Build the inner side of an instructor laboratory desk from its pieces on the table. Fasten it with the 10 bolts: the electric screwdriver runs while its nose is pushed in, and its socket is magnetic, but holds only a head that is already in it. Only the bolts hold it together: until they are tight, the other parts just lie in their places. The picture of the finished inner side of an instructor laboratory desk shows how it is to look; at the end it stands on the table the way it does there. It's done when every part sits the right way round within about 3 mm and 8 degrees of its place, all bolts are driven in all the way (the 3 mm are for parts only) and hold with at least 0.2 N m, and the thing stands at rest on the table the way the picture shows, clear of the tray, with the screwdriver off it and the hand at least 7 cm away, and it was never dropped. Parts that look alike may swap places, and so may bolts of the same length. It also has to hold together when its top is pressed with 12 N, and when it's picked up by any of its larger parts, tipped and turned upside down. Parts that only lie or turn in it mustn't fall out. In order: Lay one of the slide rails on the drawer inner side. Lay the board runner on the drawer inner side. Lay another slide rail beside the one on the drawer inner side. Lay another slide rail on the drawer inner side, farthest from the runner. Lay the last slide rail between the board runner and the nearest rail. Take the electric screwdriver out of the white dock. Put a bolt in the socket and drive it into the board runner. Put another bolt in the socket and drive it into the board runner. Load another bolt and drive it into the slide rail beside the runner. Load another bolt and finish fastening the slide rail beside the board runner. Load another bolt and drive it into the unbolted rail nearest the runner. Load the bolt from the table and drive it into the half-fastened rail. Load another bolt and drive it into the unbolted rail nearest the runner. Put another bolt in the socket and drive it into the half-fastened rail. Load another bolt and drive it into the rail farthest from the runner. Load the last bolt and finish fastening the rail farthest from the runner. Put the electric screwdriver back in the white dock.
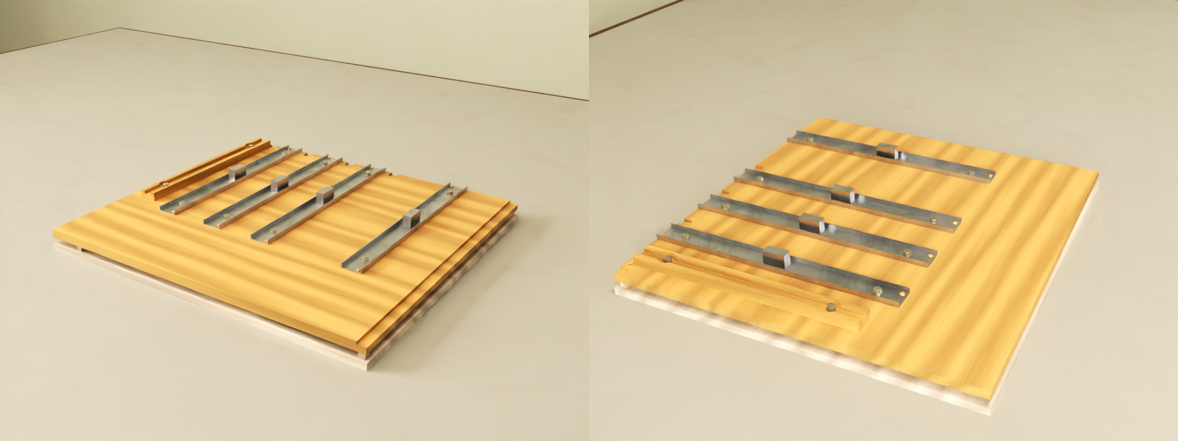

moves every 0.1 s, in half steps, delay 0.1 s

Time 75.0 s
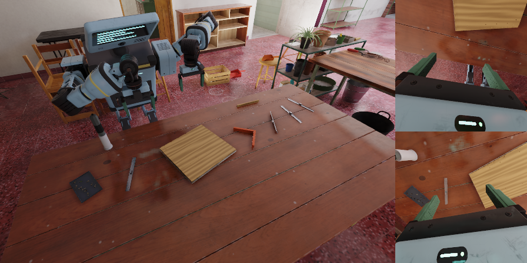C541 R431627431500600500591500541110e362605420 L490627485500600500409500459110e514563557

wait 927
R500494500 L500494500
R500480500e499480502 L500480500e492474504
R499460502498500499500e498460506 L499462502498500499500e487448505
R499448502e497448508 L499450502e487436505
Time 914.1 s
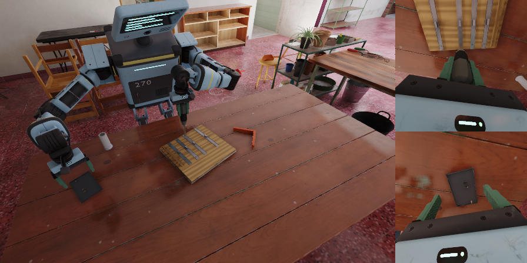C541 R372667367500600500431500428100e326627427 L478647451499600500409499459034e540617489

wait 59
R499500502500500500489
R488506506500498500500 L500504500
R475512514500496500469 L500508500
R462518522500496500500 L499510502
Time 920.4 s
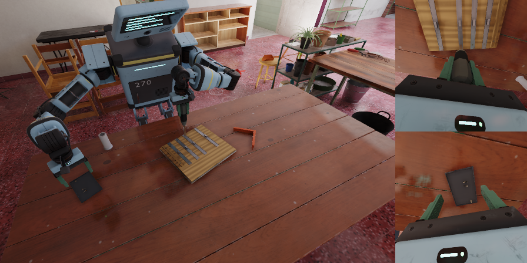C541 R370668368500600500432500427083e325627428 L478648451499600500409499459034e540617489

R453522528500494500472 L499508502
R448524532500494500500 L500508500
R448524532500494500471 L500508500
R448526532501494498500
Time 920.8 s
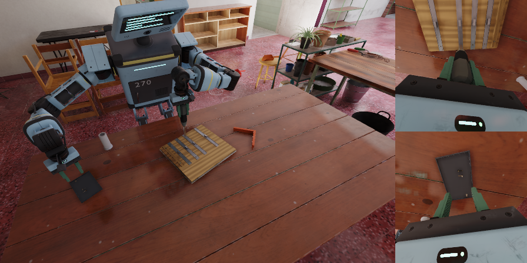C541 R360672374499600499435499424041e315626435 L478648451499600500409499459034e540618489

R448526532501494498480
R455530529500494500500
R464534524500496500497 L500506500
R478534514500498500500
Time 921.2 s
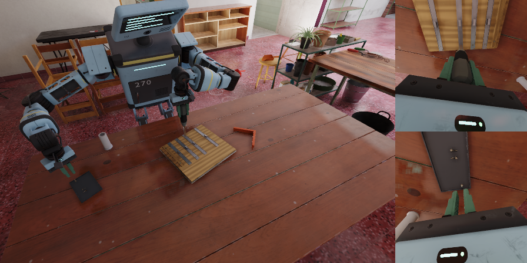C541 R349679381500600499438499421010e305621443 L478649451499600500409499459034e540618489

R491530506
R497518500 L500508500
R500506500
hold
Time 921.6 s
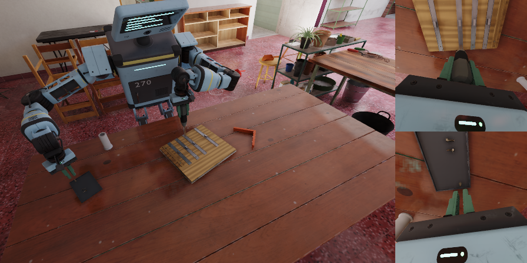C541 R347684382500600500439500421011e303621445 L478649451499600500409499459034e540618489

hold
L500508500
hold
hold
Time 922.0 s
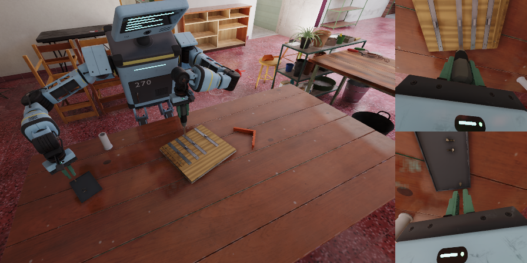C541 R347684383500600499439500421011e303621445 L478649451499600500409499459034e540618489

hold
L500508500
hold
hold
